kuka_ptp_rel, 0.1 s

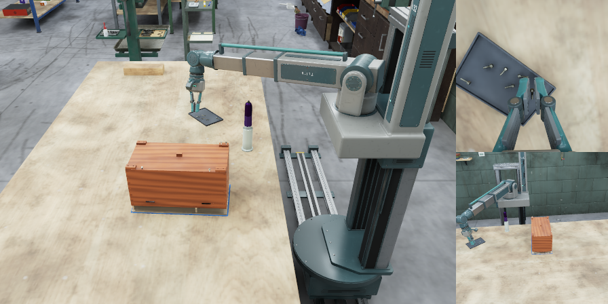R joints 30 84 126 126 13 -88 72, 675 -308 41, 7 22 -97, 97 -24 1, 6. Torso joints 605. Base. Camera 527 1374 899, 0 -84 -55, -100 0 0

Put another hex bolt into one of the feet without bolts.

PTP_REL {A1 -1.90, A2 0.81, A3 -6.3, A4 -6.3, A5 -2.66, A6 -0.16, A7 -3.59}
GRIP(5.2)
